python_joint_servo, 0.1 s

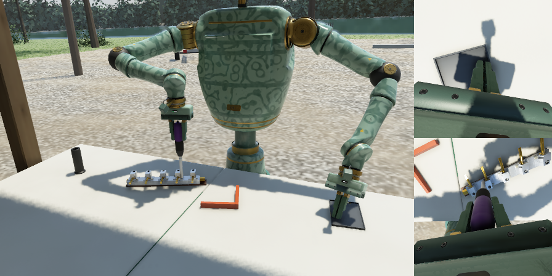R joints 78 41 -102 122 96 -94 101, 341 -148 205, 1 0 -100, 21 -98 0, 33. L joints 13 67 -58 88 58 -23 17, 360 428 18, 43 -15 -89, -33 -94 0, 3. Torso joints 433. Base. Camera 1300 437 618, -84 -41 -35, -42 91 -4
right.servo_j([1.365, 0.713, -1.772, 2.133, 1.676, -1.635, 1.757])
right.gripper.move(0.033)
left.servo_j([0.222, 1.170, -1.006, 1.540, 1.017, -0.395, 0.303])
left.gripper.move(0.003)
torso.move(0.433)
base.move(0.000, 0.000, 0.000)

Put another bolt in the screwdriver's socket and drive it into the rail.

right.servo_j([1.356, 0.716, -1.772, 2.130, 1.661, -1.624, 1.749])
right.gripper.move(0.000)
left.servo_j([0.217, 1.196, -0.991, 1.582, 1.010, -0.418, 0.336])
left.gripper.move(0.000)
